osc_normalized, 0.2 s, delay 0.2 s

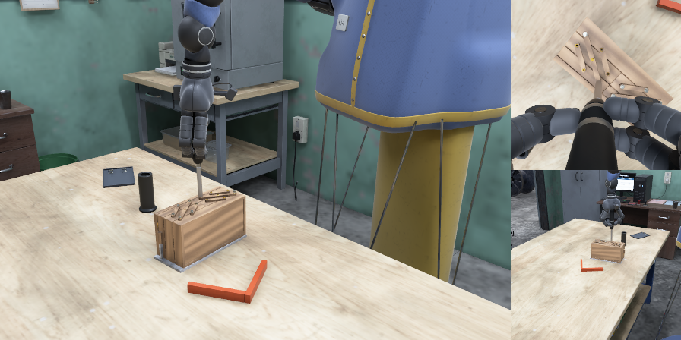R 626 100 225, 2 -7 -100, 46 88 -5, 15, tips 0 -24 159, 15 16 158, -15 12 159. Base. Camera 939 1100 593, -39 -85 -37, -91 41 0

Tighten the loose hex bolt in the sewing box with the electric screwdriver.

[0.000, 0.000, 0.000, 0.000, 0.000, 0.000, 1.00, 0.000, 0.000, 0.000, 0.000, 0.000, 0.000, 0.000, 0.000, 0.000, 0.000, 0.000, 0.000]
